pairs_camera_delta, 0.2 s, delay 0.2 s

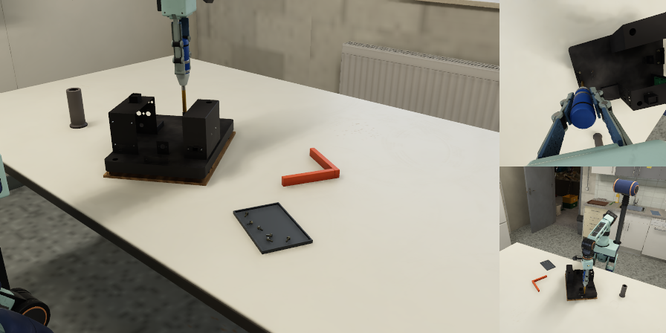R -168 -258 1334, 0 91 42, -18 42 -89, 36. Base. Camera 514, 0 -91 -42

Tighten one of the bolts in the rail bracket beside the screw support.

position x=+0 y=+5 z=+2 rotation rx=+0.1 ry=+0.0 rz=-0.1 grip=-36 | base forward=+0 left=+0 turn_left=+0.0
